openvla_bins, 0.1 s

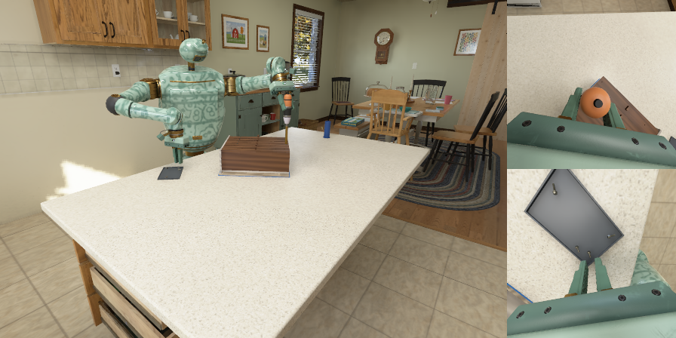R -360 -40 1364, -1 94 35, -91 -15 39, 14. L 157 -280 1291, 25 96 -14, -87 17 -46, 35. Base. Camera 1240, 0 -94 -35

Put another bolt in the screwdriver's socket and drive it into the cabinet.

128 128 128 128 128 128 33 128 128 129 128 128 128 0 128 128 128
